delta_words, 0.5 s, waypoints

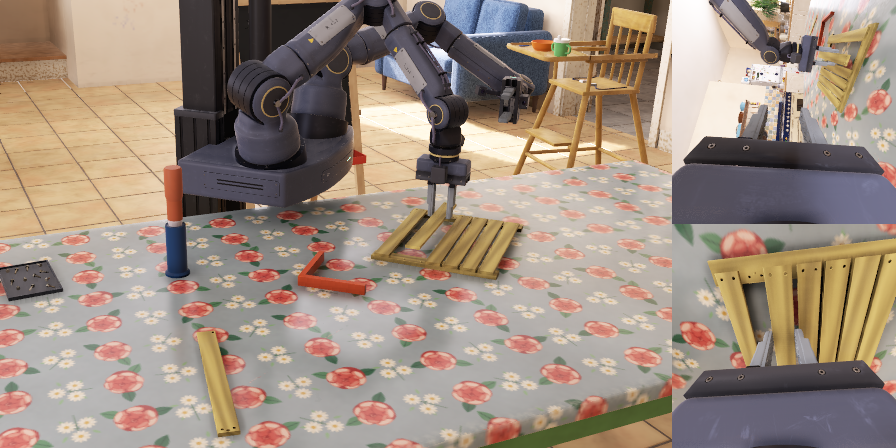R 244 637 1761, 0 100 -1, 93 0 -37, 30. L 422 465 2036, -33 0 -94, -1 100 1, 46. Base. Camera 1446, 1 36 93, 100 -2 0

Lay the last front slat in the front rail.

R right 3 down 12 tipaway 0 close 9 L right 0 tipaway 0
